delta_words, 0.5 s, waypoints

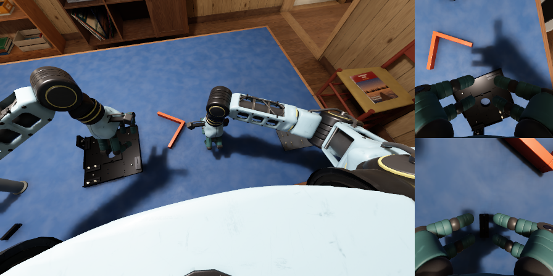R 8 577 282, -12 99 -2, -21 0 98, 26, tips 19 -21 109, 19 21 109, -19 21 109, -19 -21 109. L -243 451 215, 20 98 -2, -11 0 -99, 26, tips 19 21 109, 19 -21 109, -19 -21 109, -19 21 109. Base. Camera 1361, 0 90 44, 100 0 0

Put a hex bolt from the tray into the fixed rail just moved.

R right 96 up 31 away 4 cw 22 tipleft 1 close 18t500510500i500491500m500491500r500510500 L right 0 tipaway 0 close 1t500499500i500500500m500500500r500500500 B500500500
